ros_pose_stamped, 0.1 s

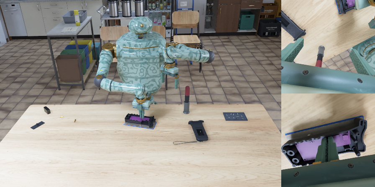R 460 16 50, 1 1 -100, 24 97 1, 3. L 441 200 291, 0 0 -100, -73 -68 0, 110. Base. Camera 1987 141 1078, -87 -7 -48, -6 100 -4
right_pose: {position: {x: 0.4595, y: 0.0156, z: 0.0503}, orientation: {x: 0.121, y: 0.993, z: 0.007, w: 0.002}}
right_gripper: {position: 0.0032}
left_pose: {position: {x: 0.4407, y: 0.2005, z: 0.2912}, orientation: {x: 0.918, y: -0.397, z: 0.001, w: 0.000}}
left_gripper: {position: 0.1100}
base: {forward: 0.0000, left: 0.0000, turn_left: 0.000}

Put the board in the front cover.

right_pose: {position: {x: 0.4567, y: 0.0140, z: 0.0478}, orientation: {x: 0.123, y: 0.992, z: 0.002, w: -0.002}}
right_gripper: {position: 0.0000}
left_pose: {position: {x: 0.4408, y: 0.1997, z: 0.2913}, orientation: {x: 0.918, y: -0.397, z: 0.001, w: 0.000}}
base: {forward: -0.0001, left: -0.0001, turn_left: -0.001}
